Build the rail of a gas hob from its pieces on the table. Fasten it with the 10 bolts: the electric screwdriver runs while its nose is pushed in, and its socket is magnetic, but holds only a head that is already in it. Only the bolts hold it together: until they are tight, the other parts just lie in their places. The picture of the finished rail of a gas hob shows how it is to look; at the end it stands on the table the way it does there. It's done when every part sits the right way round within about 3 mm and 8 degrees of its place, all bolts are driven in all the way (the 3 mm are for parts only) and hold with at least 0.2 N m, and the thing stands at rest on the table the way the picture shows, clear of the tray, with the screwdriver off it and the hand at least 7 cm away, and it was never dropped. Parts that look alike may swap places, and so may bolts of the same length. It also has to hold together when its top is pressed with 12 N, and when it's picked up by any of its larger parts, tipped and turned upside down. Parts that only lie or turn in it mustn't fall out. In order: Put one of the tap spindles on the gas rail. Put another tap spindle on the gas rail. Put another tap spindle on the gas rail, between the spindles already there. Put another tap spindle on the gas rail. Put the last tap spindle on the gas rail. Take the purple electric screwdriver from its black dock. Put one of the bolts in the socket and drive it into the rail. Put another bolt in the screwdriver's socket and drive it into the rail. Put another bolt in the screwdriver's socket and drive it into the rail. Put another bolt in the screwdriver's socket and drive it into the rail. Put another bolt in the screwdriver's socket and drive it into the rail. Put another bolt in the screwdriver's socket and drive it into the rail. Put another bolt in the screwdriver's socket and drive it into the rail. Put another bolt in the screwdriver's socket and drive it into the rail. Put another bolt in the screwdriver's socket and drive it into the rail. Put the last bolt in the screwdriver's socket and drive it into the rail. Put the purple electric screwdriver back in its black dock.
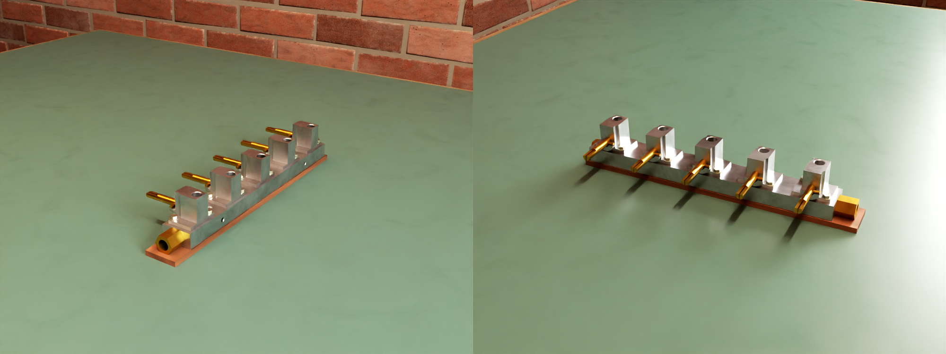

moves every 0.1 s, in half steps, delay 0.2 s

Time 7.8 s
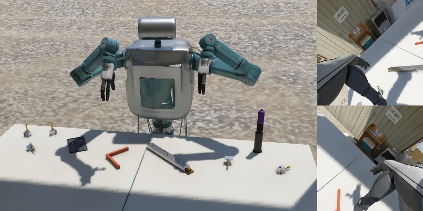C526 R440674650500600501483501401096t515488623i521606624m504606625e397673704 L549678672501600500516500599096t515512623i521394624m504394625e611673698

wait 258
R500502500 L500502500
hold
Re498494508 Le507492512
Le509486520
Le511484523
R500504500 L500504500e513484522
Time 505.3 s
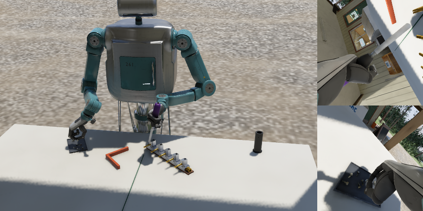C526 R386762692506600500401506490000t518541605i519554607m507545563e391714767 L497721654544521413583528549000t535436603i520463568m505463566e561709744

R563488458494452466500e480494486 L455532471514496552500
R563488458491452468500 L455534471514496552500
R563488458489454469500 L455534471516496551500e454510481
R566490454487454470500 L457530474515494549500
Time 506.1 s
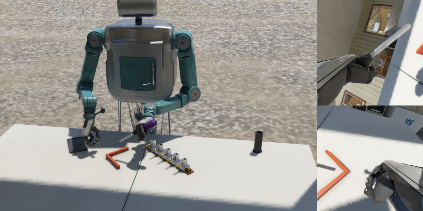C526 R415757674546588507441537428000t518540606i519554607m507545563e386712760 L478736643521560423544565562000t535436603i520463568m505463566e539715739

R561490457474458476500 L496502500503500505500
R562490459472460477500 Lm501490491
R559490466475468482500
R547488477484480489500 L500500500500500500500
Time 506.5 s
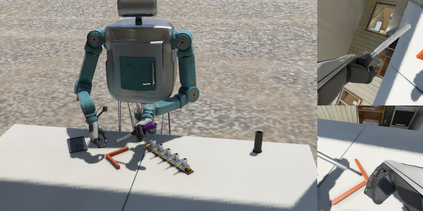C526 R429755665559580510475530408000t518540606i519554607m507545563e385711754 L477737642518563424541565564000t535436603i520463568m505463566e537716738

R535490489491490493500
R524494493495494496500
R514496496
R508496498497500499500 Lm500490491
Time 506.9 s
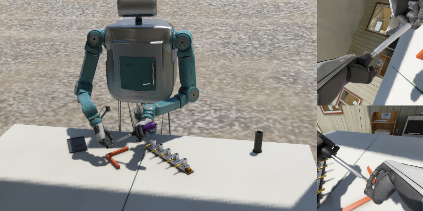C526 R439752661563577510490521403000t518540606i519554607m507545563e387711749 L477738642518563424541566564000t535436603i520463568m506463567e537716738

R504496500
hold
R500500500
hold
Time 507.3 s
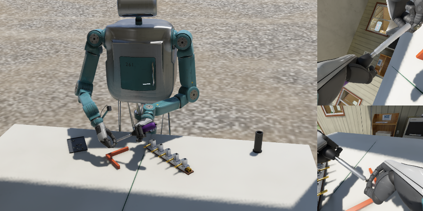C526 R440751660564577509490520402000t518540606i519554607m507545563e387711749 L477738642518563424541566564000t535436603i520463568m506463567e537716738

R500500500500498500500
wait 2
Ri501496497
Rt501505497
Rt501510494i502491494m500500501
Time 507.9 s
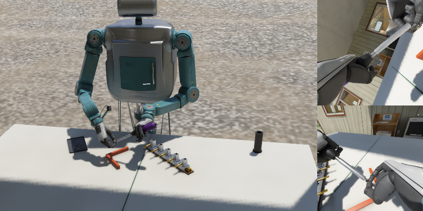C526 R440751660563577510491520402000t518540606i519554607m507545563e387711749 L477738642518563424541566564000t535436603i520463568m506462567e537716738

Rt502515491i503487491
hold
Ri503486491
Rm500500499
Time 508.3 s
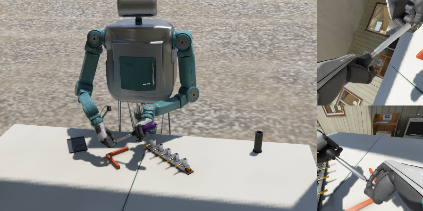C526 R440751660563577510491520402000t518541605i519554607m507545563e387711749 L477738642518563424541566564000t535436603i520463568m506463567e537716738

hold
hold
Ri503486490
Lm500490490
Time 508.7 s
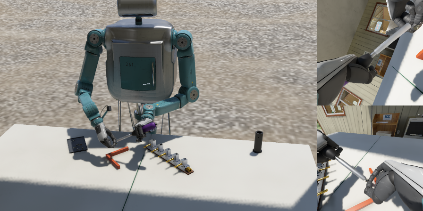C526 R440751660563577510491520402000t518541606i519554607m507545563e387711749 L477738642518563424541566564000t535436603i520463568m506462567e537716738

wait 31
Lm500490491
hold
hold
hold
hold
hold
R500498500
R497490506
R494482510
R496486509 Li502492489
R498490504
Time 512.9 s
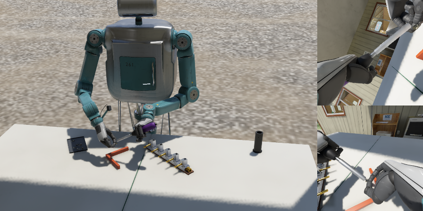C526 R440751660563577510491520402000t518541606i519554607m507545562e387711749 L477738642518563424541566564000t535436603i520463568m505463567e537716738

R502494499
R505494497
R508496498
R509496499
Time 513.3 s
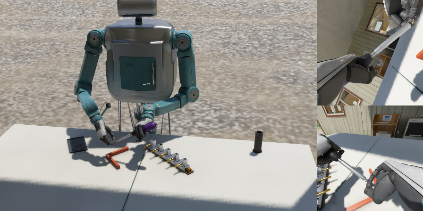C526 R440748661563577510491520402000t518541606i519554607m507545562e386711750 L477738642518563424541566564000t535436603i520463568m505463567e537716738

R509494499 Lm501490490
R512492500
R517490497
R520490495
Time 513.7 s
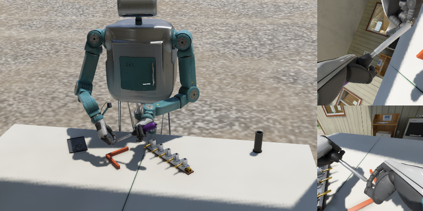C526 R441747661563577510491520402000t518541606i519554607m507545562e387711749 L477737642517563424540566564000t535436603i520463568m505463567e538715738

R516490495
R512492497
R511494498 Li501492490
hold
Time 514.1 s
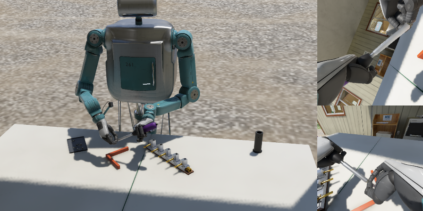C526 R443746661563577510491520403000t517541606i519554608m507545562e388711748 L477737642517563424540566564000t535436603i520463568m506463566e538715738

R503498501 Lm500490491
R498502501
R498502501
hold
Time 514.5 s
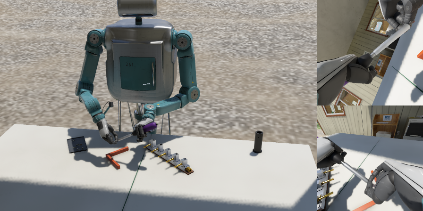C526 R443746661563577510491520402000t517541606i519554608m507545562e388711748 L477737642517563424540566564000t535436603i520463568m506463566e538715738

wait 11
Ri503486489
hold
hold
hold
hold
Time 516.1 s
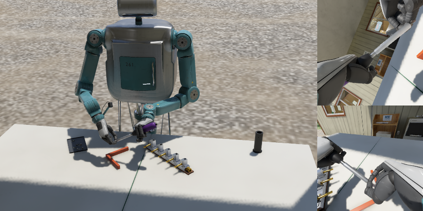C526 R442747661563577510491520402000t518541606i519554608m507545562e388711749 L477737642517563424540566564000t535436603i520463568m505463567e538715738

hold
hold
hold
hold
hold
hold
hold
Rt503514492
hold
hold
hold
hold
hold
hold
hold
hold
Ri503485489
hold
hold
hold
hold
hold
hold
hold
hold
Li502492490
hold
hold
hold
hold
Rt504514492
hold
hold
Li501492490
hold
hold
hold
hold
hold
hold
hold
hold
hold
Ri503485488
hold
hold
Ri503485488
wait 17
Li502492490
Rt504513493i503486489
Rt502506497i501493495
Rt500499500i500499500
Ri500501500
Rt500498500i500502500
Rt500498500i500503500
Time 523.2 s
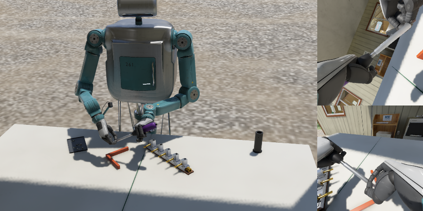C526 R442747661563577510491520402000t517541606i519554608m507545562e388711749 L477737642517563424540566564000t535436603i520463568m505463567e538715738

Rt501496500i500504500
Rt501494501i500505500m500499505 Li501492490
Rt500496500i499505500m500498507
Ri499504500m500498508
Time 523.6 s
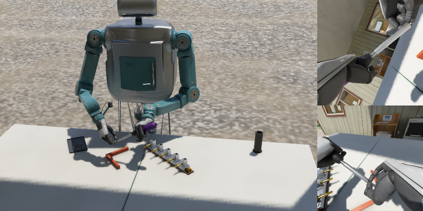C526 R442747661563577510491520402000t517538606i519557608m507545562e388711749 L477737642517563424540566564000t535436603i520463568m505463567e538715738

Ri500501500m500500506
R494502501i500499500m500501505
R484508505500496500500i500499500
R477514504500486500500t500501500 L504494500
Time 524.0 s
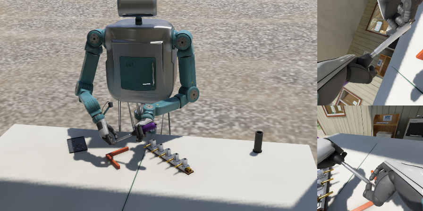C526 R443747661563577510491520402003t518534606i518562608m507543571e388711749 L477738642517563424541566564000t535436603i520463568m505463567e537716738

R472516500500476500500t500504499i500497499m500500499 L511486498501500497500
R476514498500474500500t501507497i501494497m500500497 L523472500497502488500
R481512499500478500500t501508496i501492496 L535456505493504476500
R488506500500486500500t501506497i501495497m500500497 L544444511490504464500
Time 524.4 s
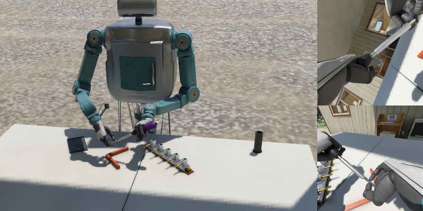C526 R438749661562577516501520402002t518535606i518560608m507544574e383709747 L478736642518562424541565563000t535436603i520463568m505463567e538715738

R495502499t499495503i499504503m499500502 L546440515489504453500e554486494
L545448513486506448500
L544458511485506446500
Rt500497501m500500502 L544466511485504446500
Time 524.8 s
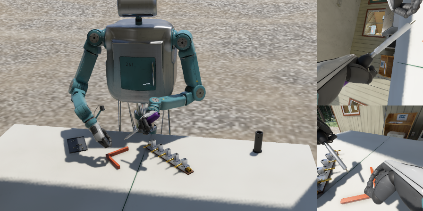C526 R435751661560577523512520403000t518541603i519555605m507544571e381707744 L487725644530551419559557557000t535436603i520463568m505463567e548714738

L547468512485502446500
L547478512484502449500
L547488512485502451500
L536504509488500460500
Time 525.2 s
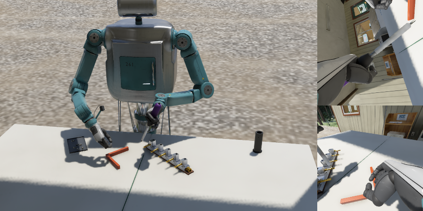C526 R435751661560577523511520403001t517535606i518559608m506543574e381707744 L497716646542526413580535549000t535436603i520463568m505463567e559710737

L520520507493498476500
L511524503497500488500
L507518500499500494500
L504512500
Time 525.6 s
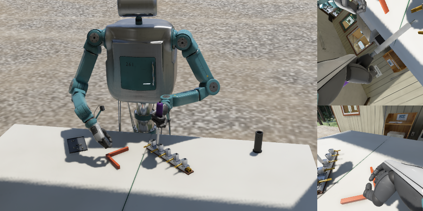C526 R436751661560577523511520403001t518535606i518559608m506543574e381707744 L504716648546504411588515546000t535436603i520463568m505463567e566706738

L501508502502500499500
L501504502502500499500
hold
hold
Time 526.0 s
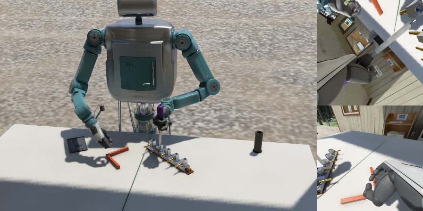C526 R436751661560577523511520403001t518535606i518559608m506543574e381707744 L506719648546502411588512546000t535436603i520463568m505463567e566706739

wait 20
Li501492489
hold
Lm501491490
hold
hold
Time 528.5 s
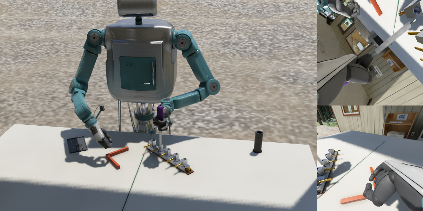C526 R435751661560577523511520403001t518535606i518559608m506543574e381707744 L506719648546502411588512546000t535436603i520463568m506463566e566706739

hold
hold
hold
Li502492490
hold
Lm500490491
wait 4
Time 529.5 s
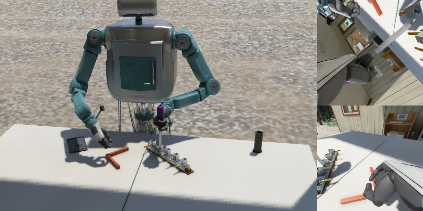C526 R435751661560577523511520403001t518535606i518559608m506543574e381707744 L506719648546502411588512546000t535436603i520463568m506463567e566706739

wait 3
Li501492490
hold
hold
Lm499490491
hold
hold
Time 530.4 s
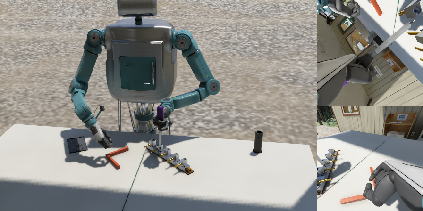C526 R435751661560577523511520403001t518535606i518559608m506543574e381707744 L506719648546502411588512546000t535436603i520463568m506463567e566706739

hold
hold
Lm501490491
hold
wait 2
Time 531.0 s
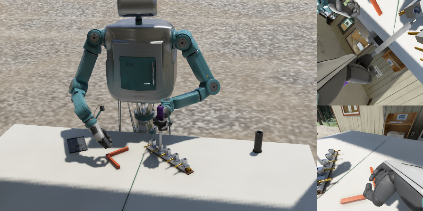C526 R435751661560577523511520403001t518535606i518559608m506543574e381707744 L506719648546502411588512546000t535436603i520463568m505462567e566706739

hold
hold
Lm500490490
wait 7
L499504503
L499508505
L499510505
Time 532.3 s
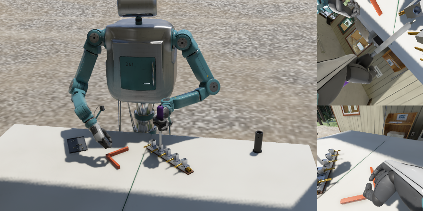C526 R435751661560577523511520403001t518535606i518559608m506543574e381707744 L506719648546501411588512546000t535436603i520463568m505463567e566706739

L499510503
L499510503
L499508503
L498506501
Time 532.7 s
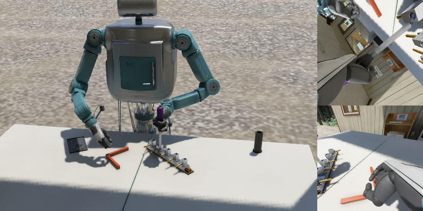C526 R435751661560577523511520403001t518535606i518559608m506543574e381707744 L505721649546502411588512546000t535436603i520463568m505463567e566706739

L500504500
L500502500
L500502500
L500504500
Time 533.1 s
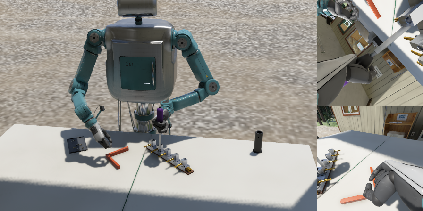C526 R435751661560577523511520403001t518535606i518559608m506543574e381707744 L505723649546502411588512546000t535436603i520463568m505463567e565707740

hold
L500502500
L500502500
L500504500
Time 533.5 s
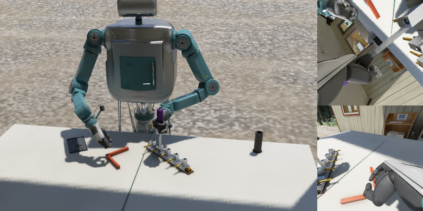C526 R435751661560577523511520403001t518535606i518559608m506543574e381707744 L505724649546501411588512546000t535436603i520463568m505463567e565707740

L500504500m501490491
L500504500
L499504498e500500493
L498506501
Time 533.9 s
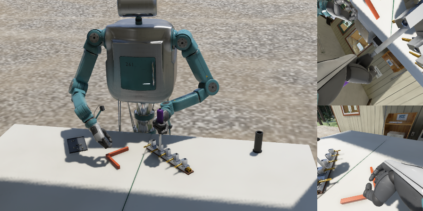C526 R435751661560577523511520403001t518535606i518559608m506543574e381707744 L505724649546501411588512546000t535436603i520463568m505463567e565707740

L498508501
L498506501
L500498500
hold
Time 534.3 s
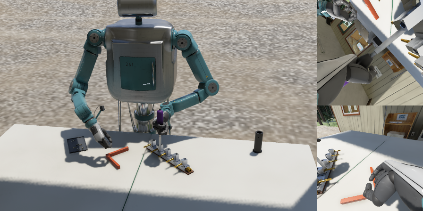C526 R436751661560577523511520403001t518535606i518559608m506543574e381707744 L505725649546501411588512546000t535436603i520463568m506462567e565707739

Lm500490490
hold
Li501492489
hold
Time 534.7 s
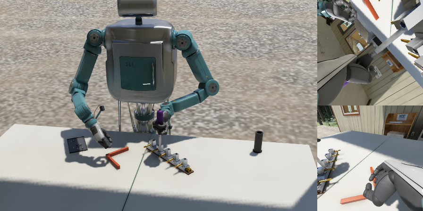C526 R435751661560577523511520403001t518535606i518559608m506543574e381707744 L505725649546502411588512546000t535436603i520463568m506463567e565707739

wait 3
R498500501
R489502509499502503500 L501502502500500500500
R475502517500504507500 L501504502
R459504529498506513500 L501508502499500498500
R445506537497510518500 L500510500
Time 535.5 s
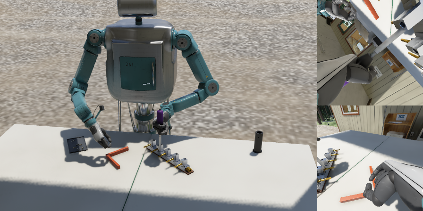C526 R434751663559578522510520403002t518535606i518559608m506543574e380707745 L505725649546501411588512546000t535436603i520463568m506463567e565707739

R433510544495512524500 L500510500499500498500
R423510550495514524500 L500512500
R419508552496514525500 Lm500490491
R421508551496514525500
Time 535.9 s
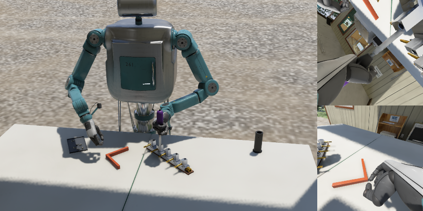C526 R421753671548586515500518402002t518535606i518559608m506543574e374706755 L505726649546501411588512546000t535436603i520463568m505463567e565707739

R424510549496512525500 L503508501
R426510548497512523500 Li502492490
R424508549498512524500
R421508551496514525500 L500508500
